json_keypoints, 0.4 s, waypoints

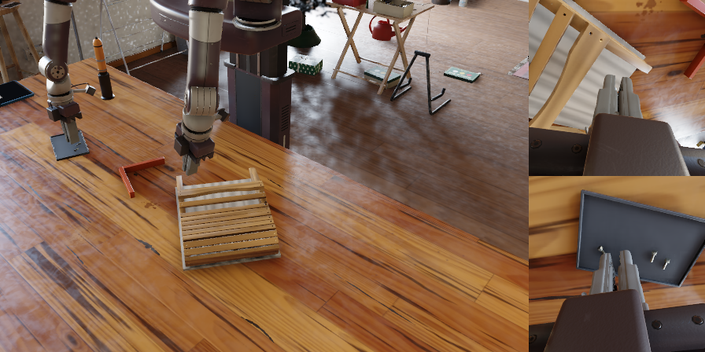R 452 -215 38, 0 3 -100, 3 -100 -3, 9. L 398 275 129, -3 -32 -95, -14 -94 32, 6. Base. Camera 1026 1089 825, -60 -55 -58, -67 74 0
{"right": {"points": [451.7, -218.4, 158.3, 451.1, -200.4, 38.8, 452.0, -229.5, 37.9]}, "left": {"points": [401.0, 313.7, 243.0, 395.7, 263.2, 133.5, 399.4, 287.6, 125.2]}, "base": [0.0, 0.0, 0.000]}

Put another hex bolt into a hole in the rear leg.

{"right": {"points": [450.0, -219.8, 147.1, 450.6, -204.6, 27.1, 452.6, -234.1, 27.1]}, "left": {"points": [371.9, 387.5, 238.3, 372.7, 359.4, 121.2, 365.5, 377.9, 118.4]}, "base": [0.0, -0.2, 0.000]}
